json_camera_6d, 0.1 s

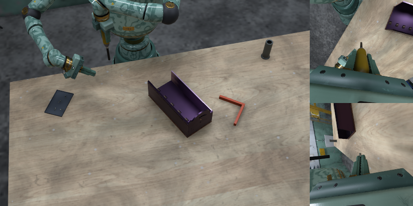R -308 -149 1962, 84 30 45, -49 78 38, 2. L -224 -300 1803, 2 59 81, 59 64 -49, 31. Base. Camera 1621, -3 -58 -81
{"right": {"position": [-0.308, -0.149, 1.962], "rotation": [0.240, 0.542, -0.805, -0.488, 0.784, 0.383], "gripper": 0.002}, "left": {"position": [-0.224, -0.300, 1.803], "rotation": [0.806, -0.490, 0.332, 0.592, 0.643, -0.486], "gripper": 0.031}, "base": [0.000, 0.000, 0.000]}

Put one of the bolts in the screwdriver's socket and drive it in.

{"right": {"position": [-0.288, -0.159, 1.959], "rotation": [0.301, 0.285, -0.910, -0.330, 0.927, 0.181], "gripper": 0.000}, "left": {"position": [-0.224, -0.300, 1.802], "rotation": [0.805, -0.491, 0.333, 0.592, 0.641, -0.488], "gripper": 0.000}, "base": [0.000, 0.000, 0.000]}
